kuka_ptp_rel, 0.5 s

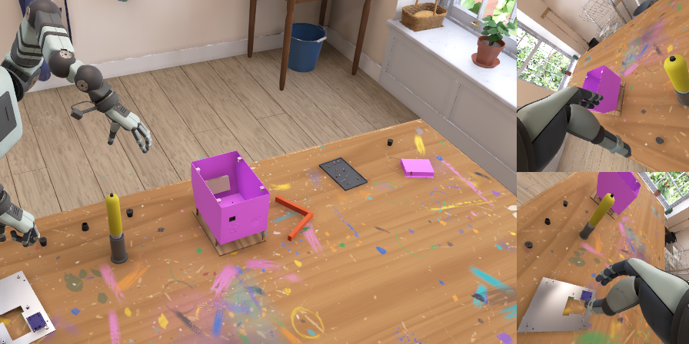R joints 150 -1 -62 99 -68 -39 -22, 411 -388 232, -30 -8 -95, 87 38 -31, 35, tips 13 15 105, 20 60 106, 5 64 105, -9 34 56. L joints 150 -8 50 81 50 -29 1, 538 -34 279, 0 0 -100, -100 0 0, 81, tips 13 10 103, 18 -89 104, 3 -89 105, -11 -90 102. Torso joints 605. Base. Camera 1102 -1177 1218, -14 76 -63, 97 23 7

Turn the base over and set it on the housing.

R: PTP_REL {A1 -17.73, A2 -4.13, A3 6.49, A4 -5.98, A5 3.60, A6 -0.58, A7 -11.05}
R: GRIP(13.7)
R: SET_thumb({thumb_x -0.1, thumb_y 9.7, thumb_z -1.9})
R: SET_index({index_x 0.0, index_y -5.1, index_z -0.9})
R: SET_middle({middle_x 0.0, middle_y -7.1, middle_z -0.9})
R: SET_ring({ring_x 0.1, ring_y 0.1, ring_z -1.2})
L: PTP_REL {A1 0.09, A2 0.03, A3 0.06, A4 0.11, A5 0.03, A6 0.02, A7 0.05}
